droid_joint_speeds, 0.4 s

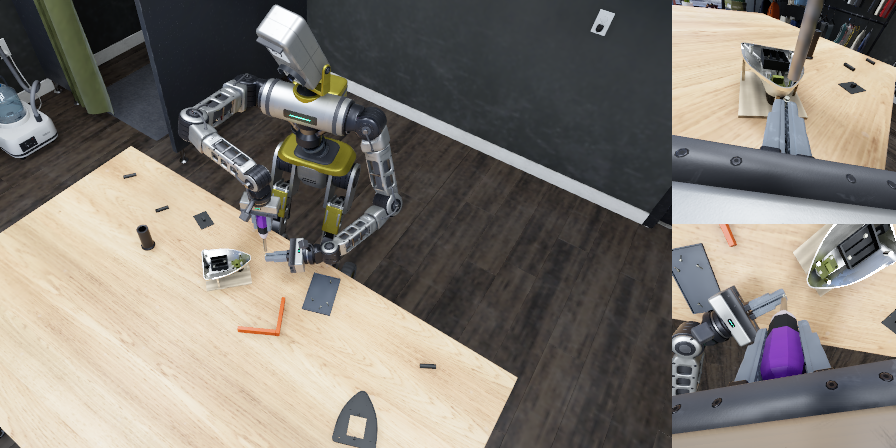R joints 102 9 -98 81 103 -86 61, 453 19 1000, -1 1 -100, 17 -98 -1, 32. L joints 10 24 -28 90 104 -45 98, 448 28 834, 34 -93 -17, -94 -34 0, 2. Torso joints 413. Base. Camera 1345 524 2222, -62 -19 -76, -35 94 5

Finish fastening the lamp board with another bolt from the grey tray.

[-0.11, 0.01, -0.05, 0.03, -0.09, 0.09, 0.02, 0.81, 0.00, 0.00, 0.00, 0.00, 0.00, 0.00, 0.00, 0.97, 0.000, 0.000, 0.000, 0.000]
